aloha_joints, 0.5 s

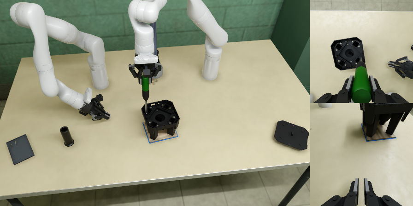R joints -38 44 -10 126 134 -45 -18, 359 -294 60, 0 69 -72, 100 0 0, 10. L joints 74 39 57 58 -33 96 -29, 417 -87 335, 2 -1 -100, 0 -100 1, 31. Camera 1292 -143 1121, -68 7 -73, 12 99 -1
[1.299, 0.685, 0.999, 1.008, -0.569, 1.674, -0.501, 0.36, -0.662, 0.766, -0.173, 2.196, 2.347, -0.778, -0.318, 0.12]

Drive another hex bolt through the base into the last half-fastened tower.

[1.295, 0.684, 0.996, 0.999, -0.573, 1.682, -0.505, 0.24, -0.662, 0.766, -0.174, 2.196, 2.346, -0.777, -0.316, 0.12]
